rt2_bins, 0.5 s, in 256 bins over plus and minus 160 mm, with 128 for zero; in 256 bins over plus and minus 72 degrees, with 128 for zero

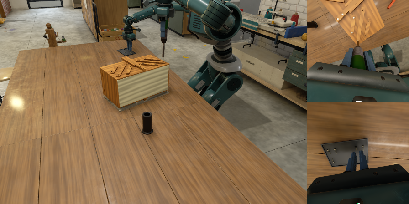R 503 -396 800, 0 0 -100, -54 84 0, 11. L 340 235 1081, 1 0 -100, -34 -94 0, 31. Base. Camera 506 1301 1373, -9 -84 -53, -99 11 0

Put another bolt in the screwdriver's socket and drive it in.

0 128 126 117 128 128 128 230 128 128 128 128 128 128 252 128 128 128
